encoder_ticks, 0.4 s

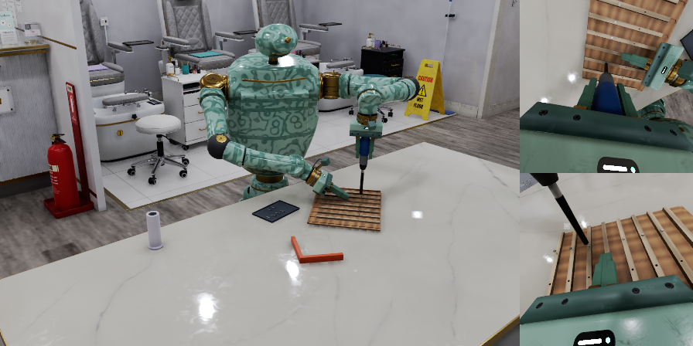R joints 74 4 -96 82 -155 24 29, 492 215 31, 29 83 -48, 94 -33 1, 0. L joints 109 59 -91 113 131 -112 71, 475 278 182, 1 -1 -100, -33 -94 0, 34. Torso joints 234. Base. Camera 2152 -286 816, -92 10 -38, 11 99 0
2890,2088,951,2984,279,2323,2383,0,3293,2724,1009,3338,3542,771,2858,34,234,0,0,2048

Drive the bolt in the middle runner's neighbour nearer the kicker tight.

2892,2082,939,2969,290,2325,2381,0,3342,2711,1008,3313,3605,726,2872,0,234,0,0,2048
